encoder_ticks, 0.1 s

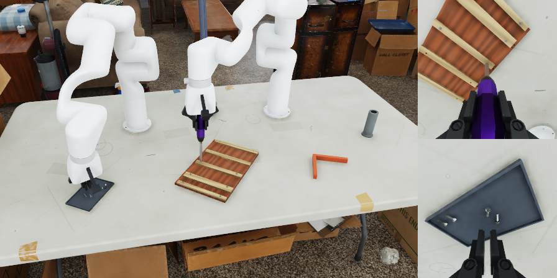R joints -6 22 -13 118 -8 53 -37, 487 -503 54, -26 -12 -96, 42 -91 0, 7. L joints 33 16 21 104 -8 60 57, 401 -95 193, 3 -1 -100, 1 -100 1, 27. Camera 1471 -266 861, -81 15 -56, 18 98 0
1985,2304,1906,3391,1954,2648,1629,7,2423,2231,2285,3230,1961,2733,2698,27

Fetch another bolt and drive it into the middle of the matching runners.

1985,2304,1906,3391,1954,2647,1629,9,2422,2231,2284,3240,1961,2723,2696,2
